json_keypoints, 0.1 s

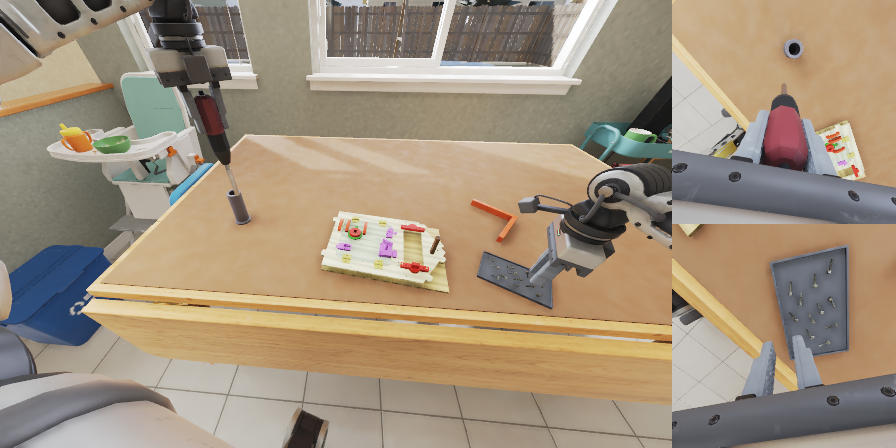R 513 -271 78, 0 0 -100, 97 -22 0, 21. L 477 419 309, 1 0 -100, 85 -52 0, 34. Base. Head 20 42. Camera 119 28 460, 70 25 -67, 34 -94 0
{"right": {"points": [513.2, -270.9, 198.3, 493.4, -266.2, 78.3, 533.1, -275.4, 78.3]}, "left": {"points": [475.9, 418.0, 429.0, 499.8, 404.3, 309.1, 453.6, 432.8, 308.9]}, "base": [0.0, 0.0, 0.000], "head": [0.342, 0.732]}

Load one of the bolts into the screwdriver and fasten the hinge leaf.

{"right": {"points": [527.6, -278.5, 191.3, 512.0, -267.9, 71.3, 543.4, -289.0, 71.3]}, "left": {"points": [452.7, 385.4, 426.0, 460.8, 378.2, 306.1, 444.8, 391.0, 306.0]}, "base": [0.0, 0.1, 0.000]}
